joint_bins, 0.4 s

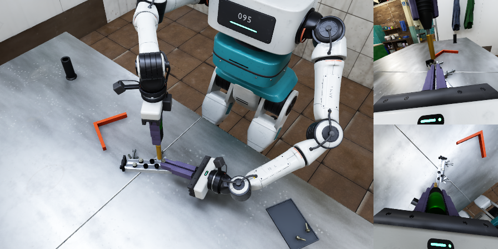R joints 103 -1 -99 44 -74 93 -77, 577 -15 980, 0 0 -100, -85 -53 0, 36. L joints 50 29 -67 61 -32 50 -102, 571 3 833, 17 -97 -19, -99 -17 -1, 5. Torso joints 323. Base. Camera 1000 405 1723, -52 -38 -76, -60 80 1

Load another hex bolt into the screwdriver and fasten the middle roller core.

128 128 128 128 128 128 128 0 133 125 127 128 126 125 133 0 128 128 128 128
